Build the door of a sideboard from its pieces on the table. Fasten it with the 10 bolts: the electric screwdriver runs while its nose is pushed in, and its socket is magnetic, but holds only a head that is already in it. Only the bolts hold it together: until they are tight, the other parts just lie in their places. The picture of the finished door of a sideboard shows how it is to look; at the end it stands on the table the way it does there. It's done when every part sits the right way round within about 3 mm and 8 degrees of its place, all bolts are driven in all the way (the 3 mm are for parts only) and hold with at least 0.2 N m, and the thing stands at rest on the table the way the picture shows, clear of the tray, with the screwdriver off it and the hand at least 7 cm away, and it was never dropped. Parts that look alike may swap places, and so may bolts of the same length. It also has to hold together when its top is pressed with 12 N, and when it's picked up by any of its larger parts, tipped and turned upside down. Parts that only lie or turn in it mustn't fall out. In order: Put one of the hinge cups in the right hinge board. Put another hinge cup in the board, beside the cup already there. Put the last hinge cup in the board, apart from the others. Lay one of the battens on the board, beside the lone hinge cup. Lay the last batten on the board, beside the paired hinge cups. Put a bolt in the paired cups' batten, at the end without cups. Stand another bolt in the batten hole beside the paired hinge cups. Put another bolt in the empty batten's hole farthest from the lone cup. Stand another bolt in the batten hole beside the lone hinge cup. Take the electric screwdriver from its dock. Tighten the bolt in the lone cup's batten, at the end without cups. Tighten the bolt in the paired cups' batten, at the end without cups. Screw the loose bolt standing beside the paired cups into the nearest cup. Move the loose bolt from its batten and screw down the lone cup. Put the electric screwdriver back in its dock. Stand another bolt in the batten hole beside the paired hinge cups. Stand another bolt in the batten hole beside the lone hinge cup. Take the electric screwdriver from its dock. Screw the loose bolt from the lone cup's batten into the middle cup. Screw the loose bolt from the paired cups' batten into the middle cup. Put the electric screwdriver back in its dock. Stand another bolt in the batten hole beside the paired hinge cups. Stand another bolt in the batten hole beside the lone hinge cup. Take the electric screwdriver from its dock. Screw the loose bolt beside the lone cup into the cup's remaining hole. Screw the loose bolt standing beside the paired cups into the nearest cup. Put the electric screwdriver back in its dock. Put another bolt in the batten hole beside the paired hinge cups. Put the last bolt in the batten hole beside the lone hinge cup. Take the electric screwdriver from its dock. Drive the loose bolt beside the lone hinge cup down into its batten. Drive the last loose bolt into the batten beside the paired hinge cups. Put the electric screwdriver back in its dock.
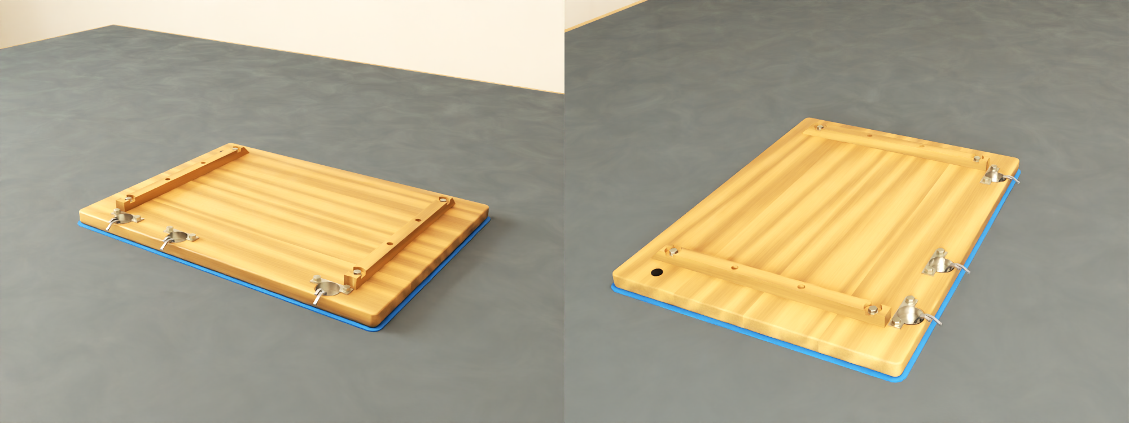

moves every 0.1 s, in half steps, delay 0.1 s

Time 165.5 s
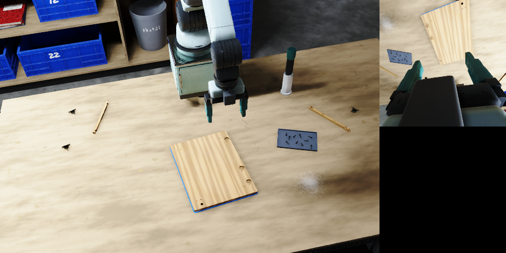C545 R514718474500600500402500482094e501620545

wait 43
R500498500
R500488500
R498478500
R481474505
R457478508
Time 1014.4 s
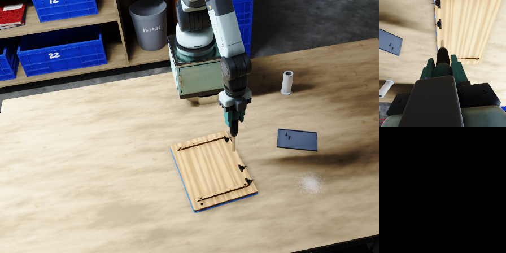C545 R523742491500600500408500461036e503623541

R514506427498564499500
R514506429498562500500
R517506434500558500500
R516508439500552500500
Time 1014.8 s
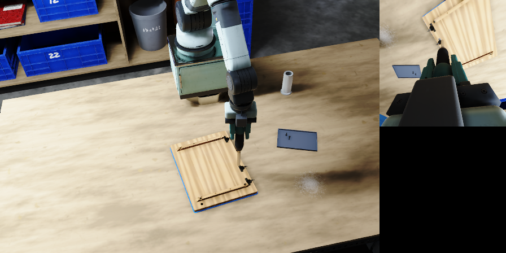C545 R526744474500600500401500512036e510632531

R512508446498544500500
R510510456498530500500
R508512463500518500500
R505512478500508498500
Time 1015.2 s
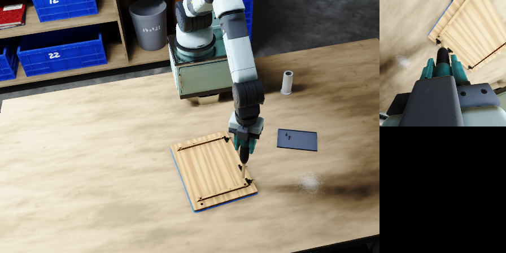C545 R529746463499600500408499540036e514639526

R504508489
R501502498
R500500500
hold
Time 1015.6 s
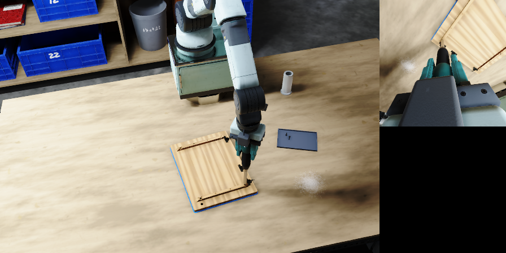C545 R529748461500600500409500542036e514641525

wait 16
R500500500
hold
R502504500
R502504500
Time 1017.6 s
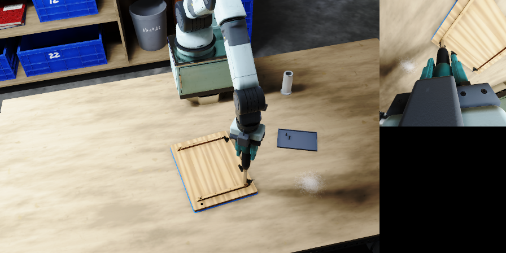C545 R529748461500600500409500542036e514641525

R500504500
R500504498
hold
R500504500500496502500
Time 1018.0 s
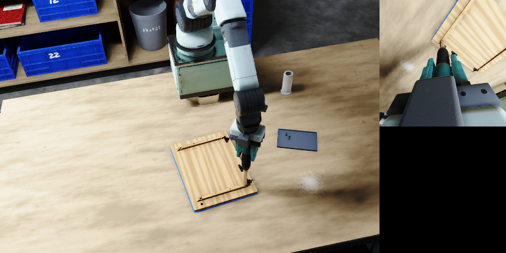C545 R530749460500600500409500542036e514641524

R500502500500482500500
R498500500500468500500
R498500500500462500500
R500500502500462500500
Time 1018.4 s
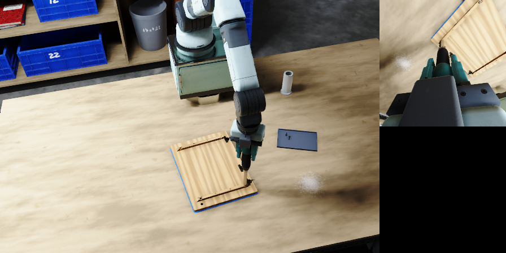C545 R530749460500600500404500527036e513642524

R500500500500460500500
R500500500500460500500
R500502500500462500500
R500500500500460500500
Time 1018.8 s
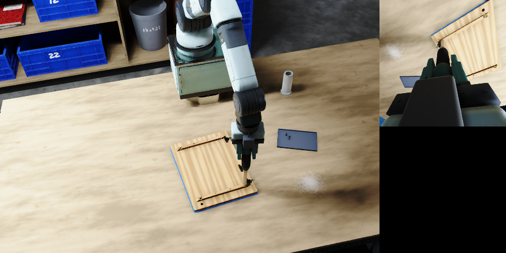C545 R530749460500600500400500499036e511641523

R500500500500460500500
R500500500500462500500
R500500500500462500500
R500500500500462500500
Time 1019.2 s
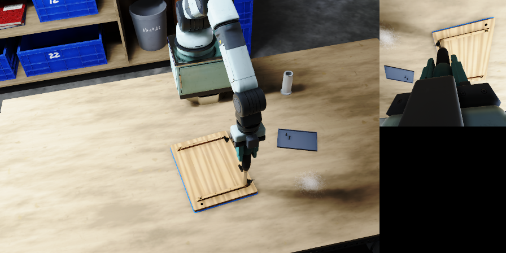C545 R530750461500600500404500470036e508642522

R500500500500462500500
R500500500500462500500
R500500500500460500500
R500500500500464500500
